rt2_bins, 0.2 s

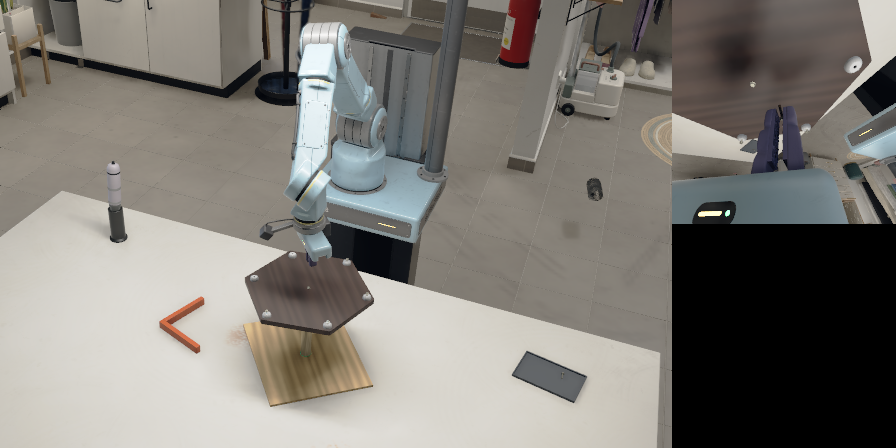R 565 69 255, -11 4 -99, -73 -68 5, 6. Base. Camera 1850 564 1266, -79 -27 -56, -36 93 6

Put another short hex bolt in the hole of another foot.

0 143 96 128 137 136 110 255 128 128 128
